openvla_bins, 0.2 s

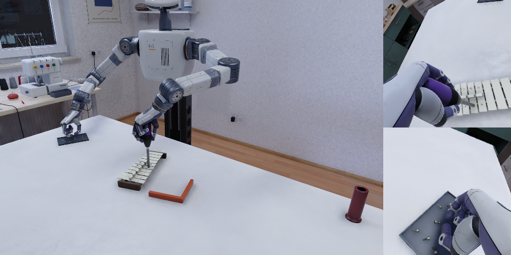R -624 49 1452, 21 96 16, -69 27 -67, 0, tips 17 35 106, 19 59 108, 6 43 74, -10 40 66, -21 39 60. L -179 42 1088, 0 93 37, 100 -3 7, 27, tips 17 -23 124, 23 -65 125, 6 -64 125, -10 -43 56, -22 -42 51. Base. Camera 617, 1 -93 -38

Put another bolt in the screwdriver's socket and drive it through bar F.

128 128 128 128 128 128 2 128 128 128 128 128 128 128 128 128 128 128 128 128 128 128 128 128 128 128 128 128 31 128 128 128 128 128 128 128 128 128 128 128 128 128 128 128 128 128 128
